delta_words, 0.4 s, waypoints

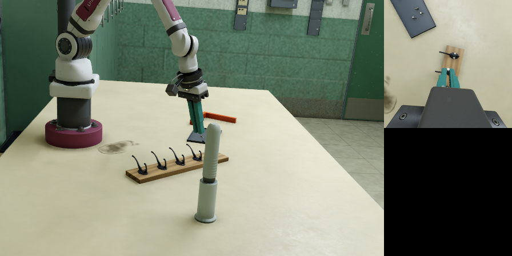R 50 395 1230, 23 96 15, 73 -7 -68, 6. Camera 1252, 2 31 95, 100 -8 0

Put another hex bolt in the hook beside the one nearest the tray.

R left 15 down 42 near 37 tipaway 9 cw 6 tipright 5 close 6
